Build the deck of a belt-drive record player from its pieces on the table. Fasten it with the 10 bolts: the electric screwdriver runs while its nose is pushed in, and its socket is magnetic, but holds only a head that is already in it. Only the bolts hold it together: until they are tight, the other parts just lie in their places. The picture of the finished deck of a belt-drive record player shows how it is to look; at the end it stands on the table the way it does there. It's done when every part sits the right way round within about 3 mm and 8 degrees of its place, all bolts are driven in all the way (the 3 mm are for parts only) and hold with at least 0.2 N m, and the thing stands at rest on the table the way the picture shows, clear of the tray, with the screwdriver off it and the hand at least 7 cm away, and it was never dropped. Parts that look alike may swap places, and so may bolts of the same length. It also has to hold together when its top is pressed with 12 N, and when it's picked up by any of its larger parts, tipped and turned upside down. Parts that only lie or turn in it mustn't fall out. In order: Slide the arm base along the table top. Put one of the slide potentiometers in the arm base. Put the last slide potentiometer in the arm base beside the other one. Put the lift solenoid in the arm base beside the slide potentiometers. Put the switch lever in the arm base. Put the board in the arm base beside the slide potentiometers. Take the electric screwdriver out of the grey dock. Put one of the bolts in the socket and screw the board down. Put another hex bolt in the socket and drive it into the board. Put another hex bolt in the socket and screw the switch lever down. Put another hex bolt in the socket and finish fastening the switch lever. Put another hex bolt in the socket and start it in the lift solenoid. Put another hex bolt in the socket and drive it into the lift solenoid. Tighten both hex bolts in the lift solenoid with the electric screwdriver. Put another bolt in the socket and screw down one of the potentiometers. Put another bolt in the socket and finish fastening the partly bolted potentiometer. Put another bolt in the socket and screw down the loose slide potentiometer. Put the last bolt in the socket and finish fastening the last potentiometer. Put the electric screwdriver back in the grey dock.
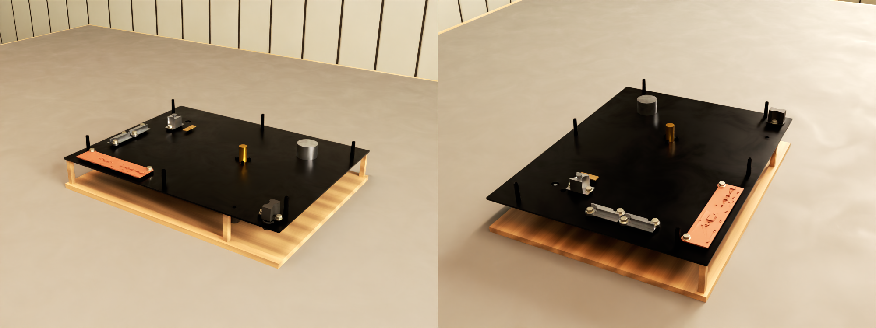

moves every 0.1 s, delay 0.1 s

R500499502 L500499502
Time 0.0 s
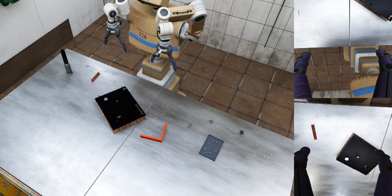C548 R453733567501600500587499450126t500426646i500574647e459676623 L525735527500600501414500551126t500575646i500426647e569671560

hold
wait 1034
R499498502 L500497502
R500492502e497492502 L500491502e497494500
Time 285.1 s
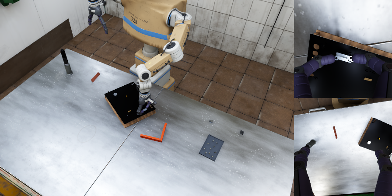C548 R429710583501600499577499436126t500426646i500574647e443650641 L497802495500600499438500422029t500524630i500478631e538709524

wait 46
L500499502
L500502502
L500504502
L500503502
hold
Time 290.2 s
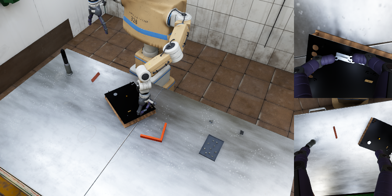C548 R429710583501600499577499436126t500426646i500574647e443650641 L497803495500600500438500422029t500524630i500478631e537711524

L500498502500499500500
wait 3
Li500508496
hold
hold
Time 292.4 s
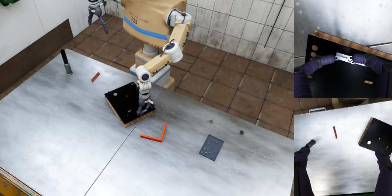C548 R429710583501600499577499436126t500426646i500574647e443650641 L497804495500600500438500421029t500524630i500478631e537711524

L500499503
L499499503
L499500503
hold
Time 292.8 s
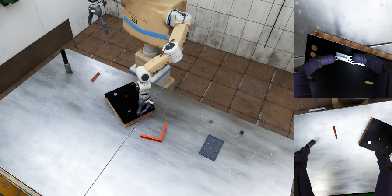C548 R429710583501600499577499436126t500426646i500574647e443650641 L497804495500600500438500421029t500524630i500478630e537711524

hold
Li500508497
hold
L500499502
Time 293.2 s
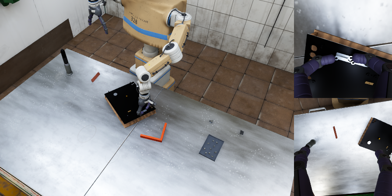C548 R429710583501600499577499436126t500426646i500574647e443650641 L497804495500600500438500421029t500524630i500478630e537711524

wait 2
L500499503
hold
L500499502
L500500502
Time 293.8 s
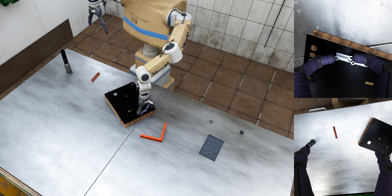C548 R429710583501600499577499436126t500426646i500574647e443650641 L497805495500600500439500421029t500524630i500478631e537711524

L500501503
hold
hold
hold
hold
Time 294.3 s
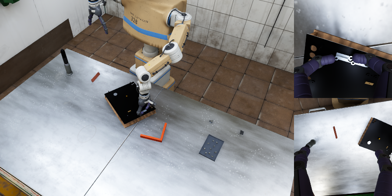C548 R429710583501600499577499436126t500426646i500574647e443650641 L497805495500600500438500421029t500524630i500478630e537711524

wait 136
Li500507497
hold
hold
hold
hold
hold
hold
hold
hold
hold
hold
hold
hold
hold
hold
Lt500495498i500506498
Lt500498499i500503499
L500500503t500501500i500499500
L500499503t500502500i500498500
hold
L501499502
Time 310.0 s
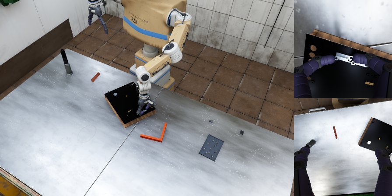C548 R429710583501600499577499436126t500426646i500574647e443650641 L496805495500600500438500421031t500525629i500477630e536712525

Lt500502500i500499500
L500494502t500502501i500499500
L500488502t500504501i500497500
L500483501i500496500
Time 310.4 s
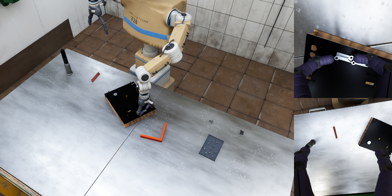C548 R429710583501600499577499436126t500426646i500574647e443650641 L496804495500600500438500421034t500527630i500476630e537710524

L500483501t500501500
L500488502
L500494502
hold
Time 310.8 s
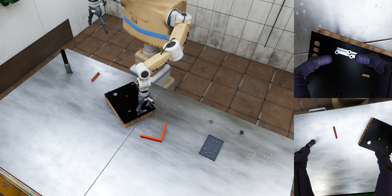C548 R429710584501600499577499436126t500426646i500574647e443650641 L496798495500600500438500421040t500529630i500472630e538708524

hold
hold
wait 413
L501496502
L501488503
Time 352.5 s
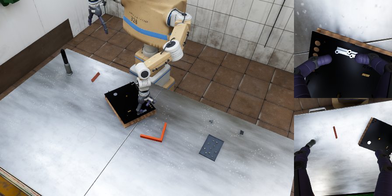C548 R429710583501600499577499436126t500426646i500574647e443650641 L496798495500600500438500421040t500529630i500472630e538708524

L501481503
L500480502
L500484502
L499489502
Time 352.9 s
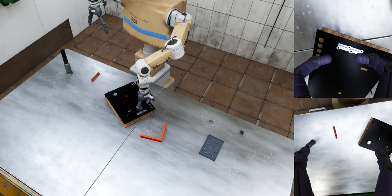C548 R429710584501600499577499436126t500426646i500574647e443650641 L496791495500600500438500421040t500529630i500472630e539704524

L500495502
hold
hold
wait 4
B500503503
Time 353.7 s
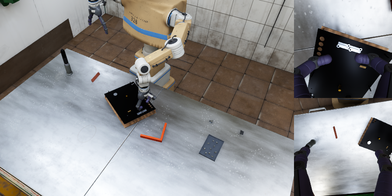C548 R429710583501600499577499436126t500426646i500574647e443650641 L496790495500600500438500421040t500529630i500472630e539703524

B498512512
B496525525
B493538537
B491546546
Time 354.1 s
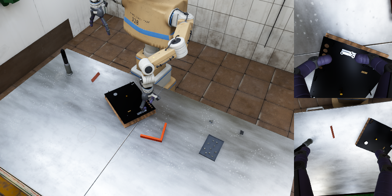C548 R437710576502600499580498440126t500426646i500574647e452650631 L510790492501600499443500418040t500529630i500472630e556703521

B490551551
B490552552
B492547547
B494538538
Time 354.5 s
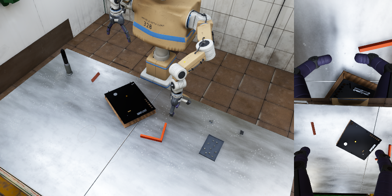C548 R469710556501600500588499452126t500426646i500574647e473650613 L553791483500600500455500411040t500529630i500472630e592703519

B495526527
B497514514
B502511511
B507520522
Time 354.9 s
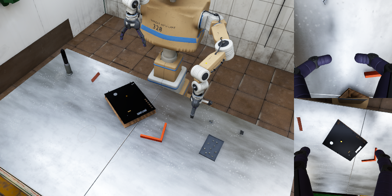C548 R483710549501600500591499458126t500426646i500574647e481650606 L571790481500600500461500408040t500529630i500472630e606703520

B510534536
B513546548
B515552555
B515552556
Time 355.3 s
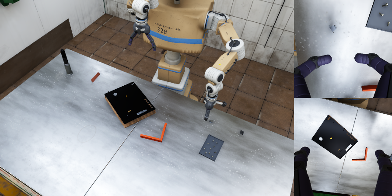C548 R505711531501600500595499469126t500426646i500574647e500651586 L601791475500600500472500404040t500529630i500472630e634703517

B514548551
B511536539
B507523525
hold
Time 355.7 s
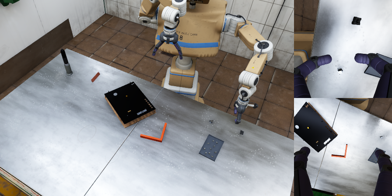C548 R534710514501600500598499482126t500426646i500574647e517650571 L636791471500600500486500401040t500529630i500472630e659703518

hold
hold
hold
hold
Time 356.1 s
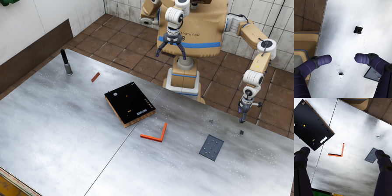C548 R534710514502600500599498483126t500426646i500574647e518650570 L636790472501600500486500401040t500529630i500472630e660703518

hold
hold
hold
hold
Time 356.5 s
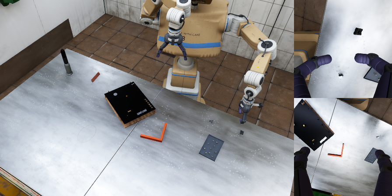C548 R535710514501600500599499483126t500426646i500574647e518650570 L637790472500600500486500401040t500529630i500472630e660703518

hold
hold
hold
hold
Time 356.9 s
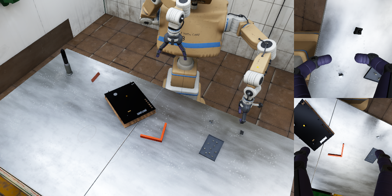C548 R534710514501600500599499483126t500426646i500574647e518650570 L637790472500600500486500401040t500529630i500472630e659703518

hold
Lt500501501i500499501
Lt500508509i500491509
Lt500522515i500475516
Lt500536514i500463514
Lt500534507i500469508
Lt500520501i500480501
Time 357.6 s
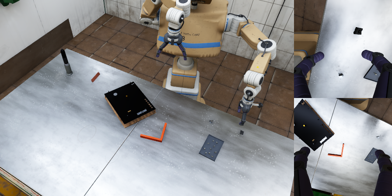C548 R534710514501600500599499483126t500426646i500574647e518650570 L637790472500600500486500401101t500559647i500441647e659703518

Lt500510499i500490499
hold
hold
hold
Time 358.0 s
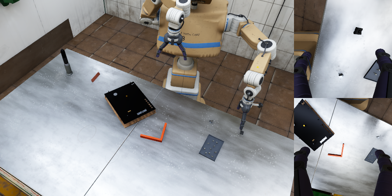C548 R534710514501600500599499483126t500426646i500574647e518650570 L637790472500600500486500401126t500575646i500426646e659703518

hold
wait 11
L496498502500503500500t500495500i500505500
L490498504500510500500
L481498505500518500500t500489500i500512500e488493497
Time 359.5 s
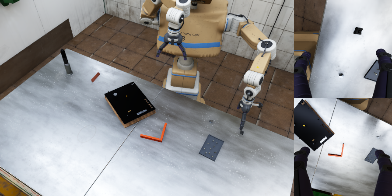C548 R534710514501600500599499483126t500426646i500574647e518650570 L636790472500600500483500401126t500572646i500429647e659703517

Re502502498 L473497507500527500500t500489500i500512500
L467497508500534500500t500491500i500511500
L463498509500538500500t500494500i500511500
L462500510500539500500t500495500i500512500
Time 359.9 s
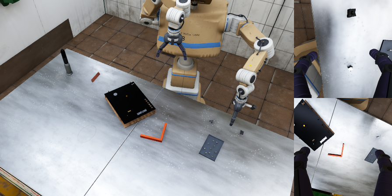C548 R534710514501600500599499483126t500426646i500574647e518650571 L624790475500600500443500418100t500559647i500443647e651699516

L462500509500538501500t500494500i500512500
L463501509500538501500t500493500i500511500
L466503507500535500500t500492500i500512500
L471508507500530500500t500492500i500512500
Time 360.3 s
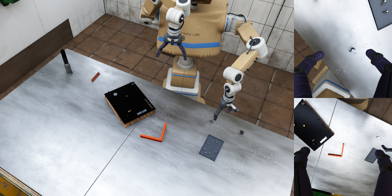C548 R534710514501600500599499483126t500426646i500574647e518650571 L609791478500600500408500461078t500552647i500457647e640698516

L480515505500520500500t500492500i500512500
L489518504499511501500t500492500i500512500
L495516503499505501500t500492500i500512500
L499511503t500489500i500512500
